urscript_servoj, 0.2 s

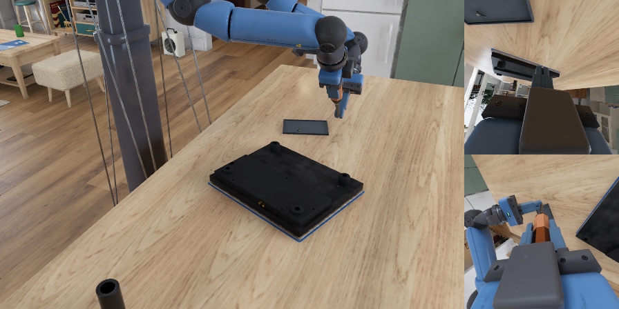R joints -21 32 54 38 -80 6, 559 112 221, -11 60 -79, 14 -78 -61, 31. L joints 19 23 44 40 -78 69, 538 220 96, 12 -64 -76, 98 18 0, 2. Torso joints 840. Base. Camera 923 -855 638, -51 69 -52, 82 58 -4
servoj([-0.3652, 0.5641, 0.9348, 0.6603, -1.4025, 0.1007]) # right
rq_move(170) # right
servoj([0.3229, 0.4043, 0.7624, 0.7054, -1.3592, 1.2012]) # left
rq_move(251) # left
set_torso([0.840])
set_base([0.000, 0.000, 0.0000])

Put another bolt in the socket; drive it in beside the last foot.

servoj([-0.3648, 0.5531, 0.9543, 0.6602, -1.4009, 0.1069]) # right
rq_move(255) # right
servoj([0.3228, 0.4024, 0.7676, 0.7135, -1.3655, 1.1995]) # left
rq_move(254) # left
set_base([0.000, 0.000, -0.0002])
